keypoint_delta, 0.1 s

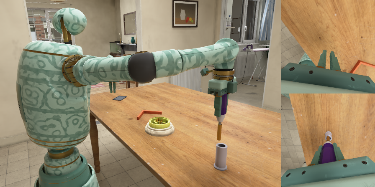R 278 264 692, 0 100 0, 74 0 67, 32. L -208 354 1402, 0 100 1, 99 0 -17, 13. Base. Camera 486, -1 26 97, 100 4 0

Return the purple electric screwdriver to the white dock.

R509497489508499506490499496 L500500501500500499500500499 B500500500
